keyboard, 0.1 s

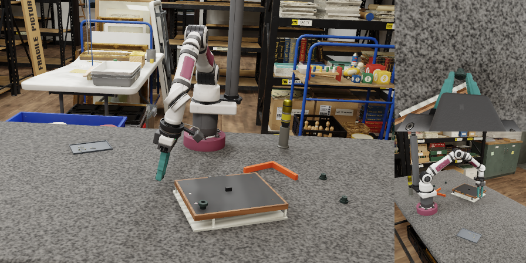R -90 533 1140, -19 98 11, 21 -7 98, 25. Camera 608, 1 33 94, 100 -4 0

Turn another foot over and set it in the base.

> d7 r3 s1 k1 q1 l4 x5
